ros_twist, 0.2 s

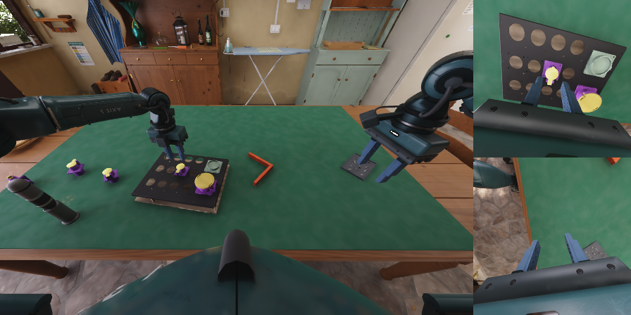R 369 -332 242, -1 0 -100, 98 18 -1, 50. L 532 222 130, 0 -1 -100, -17 -99 1, 36. Base. Head 0 44. Camera 111 0 528, 72 0 -70, 0 -100 0

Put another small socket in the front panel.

right_twist: {linear: {x: 0.000, y: 0.000, z: 0.000}, angular: {x: 0.00, y: 0.00, z: 0.00}}
right_gripper: {position: 0.050}
left_twist: {linear: {x: 0.000, y: 0.000, z: 0.000}, angular: {x: 0.00, y: 0.00, z: 0.00}}
left_gripper: {position: 0.036}
cmd_vel: {linear: {x: 0.000, y: 0.026}, angular: {z: 0.00}}
head: {pan: 0.00, tilt: 0.00}
